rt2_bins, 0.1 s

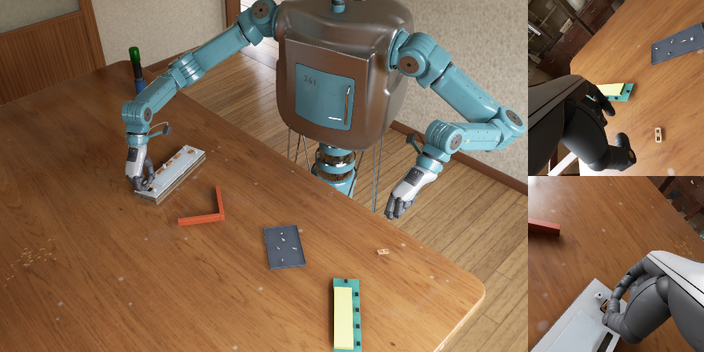R 606 -332 43, -21 11 -97, 97 14 -20, 0, tips 18 38 106, 20 50 106, 6 45 63. L 431 369 142, 0 0 -100, -97 25 0, 18, tips 17 -24 107, 17 -70 107, 6 -44 74. Base. Camera 1385 584 1044, -64 -42 -64, -54 84 -1

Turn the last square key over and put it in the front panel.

0 127 128 128 129 132 126 254 128 128 128 128 128 128 128 128 128 128 128 128 128 128 128 207 128 128 128 128 128 128 128 128 128 128 128 128
